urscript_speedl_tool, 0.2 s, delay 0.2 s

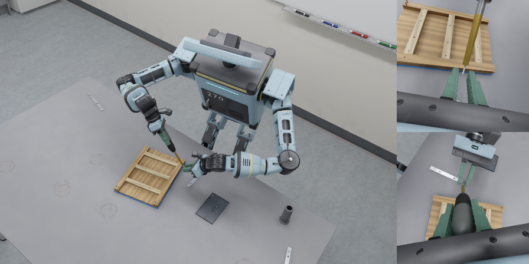R -58 1223 1180, 51 82 -27, -6 -28 -96, 31. L 34 1356 1131, -66 66 37, 48 0 88, 16. Base. Camera 2212, 5 70 71, 100 -7 0

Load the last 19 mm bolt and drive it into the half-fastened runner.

speedl(in_tool([-0.039, 0.066, -0.020, 0.09, -0.30, 1.10]), a=5) # right
rq_move(255) # right
speedl(in_tool([-0.093, 0.017, -0.120, 0.04, -0.45, -0.20]), a=5) # left
rq_move(196) # left
set_base([0.000, 0.000, 0.00])
